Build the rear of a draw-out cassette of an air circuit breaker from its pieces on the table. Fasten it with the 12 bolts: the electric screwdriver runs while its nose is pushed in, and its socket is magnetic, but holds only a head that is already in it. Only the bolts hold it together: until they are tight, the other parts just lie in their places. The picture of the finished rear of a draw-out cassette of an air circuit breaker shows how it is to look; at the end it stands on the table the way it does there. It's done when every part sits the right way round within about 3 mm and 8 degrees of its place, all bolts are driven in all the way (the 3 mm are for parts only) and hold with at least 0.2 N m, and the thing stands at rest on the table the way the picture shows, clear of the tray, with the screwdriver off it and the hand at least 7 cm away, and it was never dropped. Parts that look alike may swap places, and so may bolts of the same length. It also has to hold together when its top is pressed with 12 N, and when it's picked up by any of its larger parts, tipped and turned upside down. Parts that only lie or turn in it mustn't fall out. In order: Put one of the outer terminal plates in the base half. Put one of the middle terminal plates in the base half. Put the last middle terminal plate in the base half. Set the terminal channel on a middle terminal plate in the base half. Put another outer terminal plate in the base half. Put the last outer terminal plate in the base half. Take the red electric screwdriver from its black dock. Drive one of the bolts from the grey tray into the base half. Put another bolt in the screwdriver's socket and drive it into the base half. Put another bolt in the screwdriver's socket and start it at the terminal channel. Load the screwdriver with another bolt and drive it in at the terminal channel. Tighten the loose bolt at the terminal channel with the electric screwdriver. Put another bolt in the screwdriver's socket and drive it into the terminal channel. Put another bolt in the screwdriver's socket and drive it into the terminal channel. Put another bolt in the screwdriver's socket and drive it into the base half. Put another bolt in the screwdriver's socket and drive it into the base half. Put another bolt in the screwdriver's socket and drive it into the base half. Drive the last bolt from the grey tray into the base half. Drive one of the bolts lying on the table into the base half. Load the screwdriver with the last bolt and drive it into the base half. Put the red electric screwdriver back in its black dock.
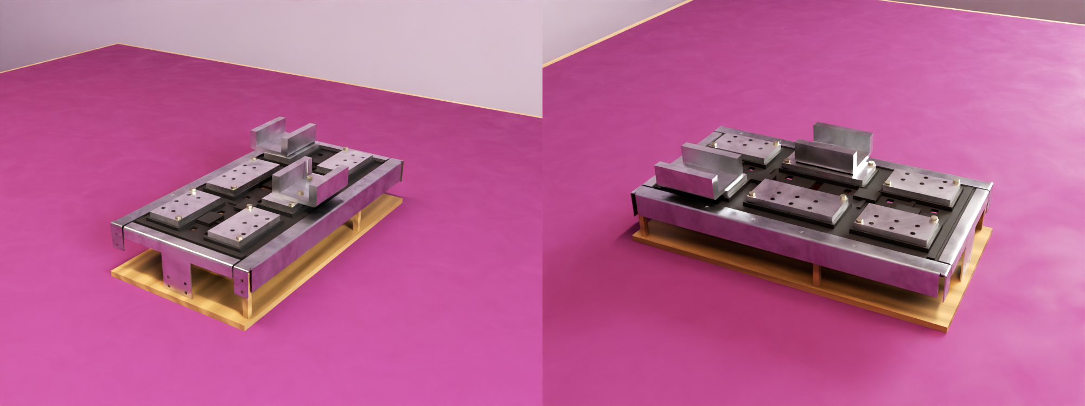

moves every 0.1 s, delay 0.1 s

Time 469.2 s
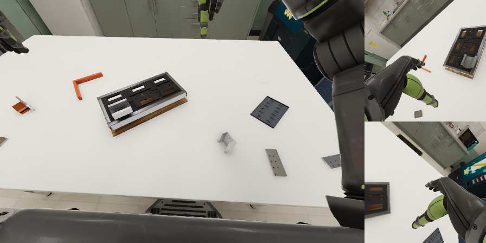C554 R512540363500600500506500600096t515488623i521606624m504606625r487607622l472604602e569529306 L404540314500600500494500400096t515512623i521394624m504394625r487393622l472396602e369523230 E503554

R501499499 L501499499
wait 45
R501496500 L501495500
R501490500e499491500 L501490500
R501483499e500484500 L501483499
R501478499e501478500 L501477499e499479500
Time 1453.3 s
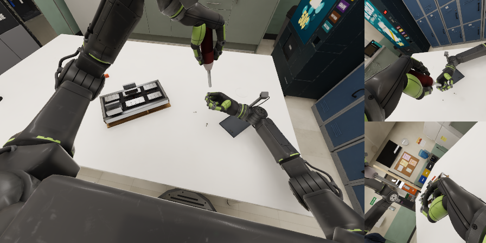C556 R520604340409481462461500592000t519541606i519554607m506545563r490543556l478542551e588610262 L516557341518598498413515454026t514477624i523437625m506435625r490458557l478459551e429564324 E512556

L513519501500494510500
L516525501500494512500
L514526501500494512500
L510521501500495509500
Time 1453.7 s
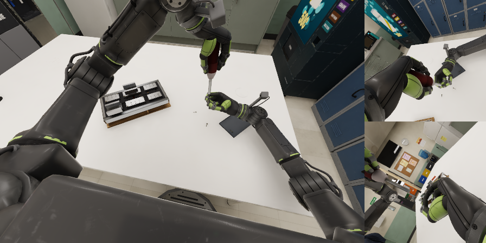C556 R520604340409481462461500592000t519541606i519554607m506545563r490543556l478542551e588610262 L520565341506600498414504448026t514477624i523437625m506435625r490458557l478459551e435562325 E512556

L505513500501497505500
L501505499501499502500
L500501499
L499499499500500500500
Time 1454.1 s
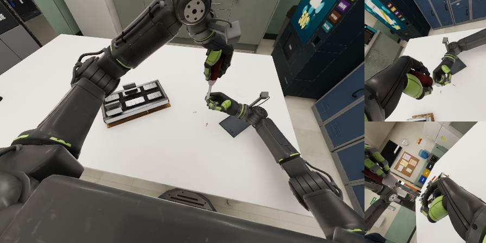C556 R520604340410481462461500592000t519541606i519554607m506545563r490543556l478542551e588610262 L522572342496600499417496444026t514477624i523437625m506435625r490458557l478459551e439563325 E512556

hold
L499498499
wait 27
R499498500
R499496501
R499496502
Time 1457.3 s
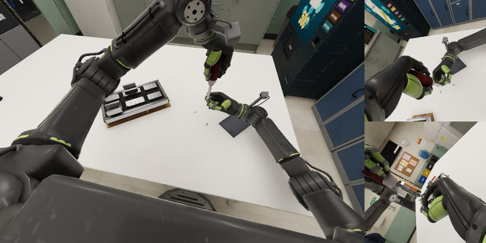C556 R520604341409481462461500592000t519541606i519554607m506545563r490543556l478542551e588610262 L522572342496600499417496444026t514477624i523437625m506435625r490458557l478459551e439563325 E512556

R499496501
R499496500
R500496500
R499498500
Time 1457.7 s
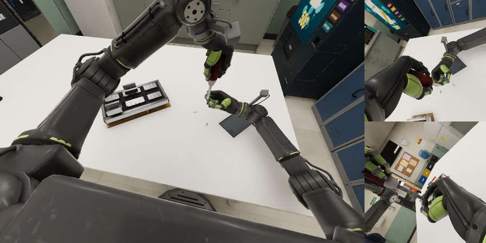C556 R520603341410481462461500592000t519541606i519554607m506545563r490543556l478542551e588609263 L522572342496600499417496444026t514477624i523437625m506435625r490458557l478459551e439563325 E512556

hold
R498498498
hold
R500498498
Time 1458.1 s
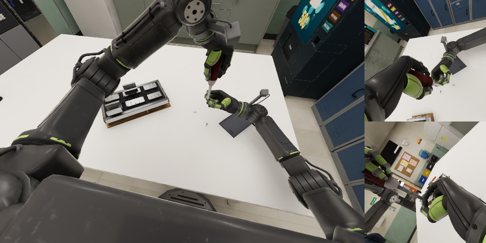C556 R520602341410481462461500592000t519541606i519554607m506545563r490543556l478542551e588609263 L522572342496600499417496444026t514477624i523437625m506435625r490458557l478459551e439563325 E512556

R501499499
R501498500
Rt500503498
R499497500
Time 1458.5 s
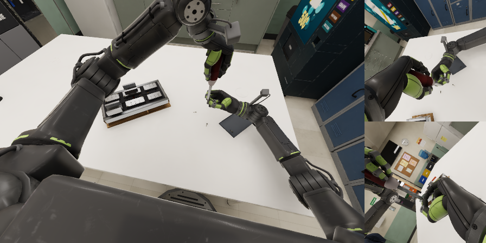C556 R520602341409481462461500592000t519541606i519554607m506545563r490543556l478542551e588609263 L522572342496600499417496444026t514477624i523437625m506435625r490458557l478459551e439563325 E512556

R498498499t500504498
R498498498
R498498497
R500497498
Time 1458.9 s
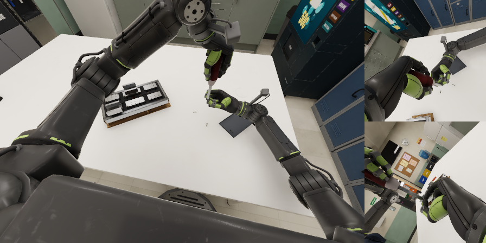C556 R520602341410481462461500592000t518541606i519554607m506545563r490543556l478542551e588609263 L522572342496600499417496444026t514477624i523437625m506435625r490458557l478459551e439563325 E512556

R501497499
hold
R500499500i501495497
R500500500
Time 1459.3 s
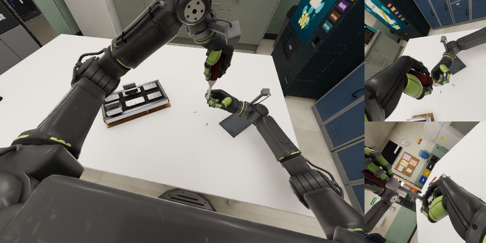C556 R520602341410481462461500592000t518541606i519554607m506545563r490543556l478542551e588609263 L522572342496600499417496444026t514477624i523437625m506435625r490458557l478459551e439563325 E512556

R499501499
R499502499
R500503499
R500502499
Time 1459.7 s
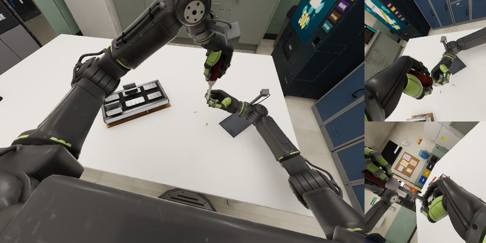C556 R520602342410481462461500592000t519541606i520554607m506545563r490543556l478542551e588609263 L522573342496600499417496444026t514477624i523437625m506435625r490458557l478459551e439563325 E512556

hold
hold
hold
hold
hold
hold
Lt500485497
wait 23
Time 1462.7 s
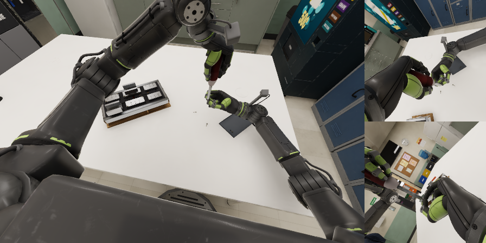C556 R520603341409481462461500592000t519541606i520554607m506545563r490543556l478542551e588609263 L522572342497600499417496444026t514477624i523437625m506435625r490458557l478459551e439563325 E512556

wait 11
Lt499485496
hold
hold
hold
hold
Lt500485497
hold
Lm500507497
hold
hold
Rt500503498i500496498
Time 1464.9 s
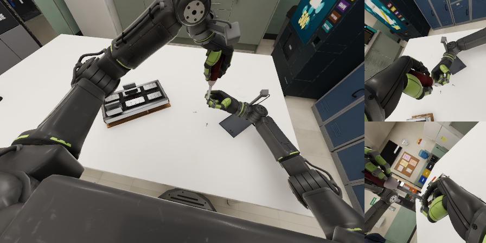C556 R520603341409481462461500592000t519541606i520554607m506545563r490543556l478542551e588609263 L522572342497600499417496444026t514477624i523437625m506435625r490457557l478459551e439563325 E512556

Rt500501499i500498499
Rt500499500i500501500
Rt500497500i500503500
Rt500495500i500505500
